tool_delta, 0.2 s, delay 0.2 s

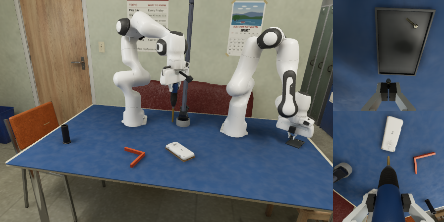R 50 314 1149, 0 100 0, -64 0 -77, 37. L 792 627 1217, -2 100 1, 71 2 -71, 2. Camera 681, 1 36 93, 100 -2 0

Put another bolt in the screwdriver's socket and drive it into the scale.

R500500499500500500490 L428496449519498475501
